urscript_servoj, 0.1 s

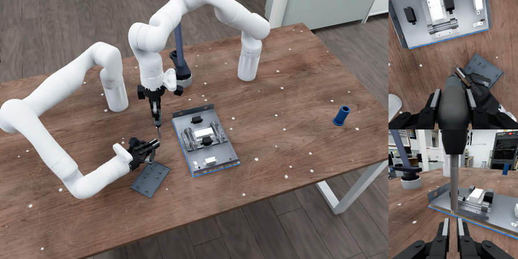R joints -49 85 -52 87 -3 79 126, 397 -241 84, -46 87 -19, 88 47 0, 10. L joints 75 53 51 44 -38 95 -119, 381 -210 252, 0 0 -100, 97 -24 0, 34. Camera 1131 -337 1096, -58 21 -78, 32 95 1
servoj([-0.8574, 1.4864, -0.9095, 1.5268, -0.0537, 1.3757, 2.2034]) # right
rq_move(225) # right
servoj([1.3135, 0.9187, 0.8865, 0.7685, -0.6640, 1.6570, -2.0691]) # left
rq_move(153) # left

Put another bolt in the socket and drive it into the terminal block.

servoj([-0.8494, 1.4361, -0.8944, 1.5149, -0.0542, 1.3759, 2.1530]) # right
servoj([1.2947, 0.9002, 0.8873, 0.7918, -0.6538, 1.6549, -2.0352]) # left
rq_move(254) # left
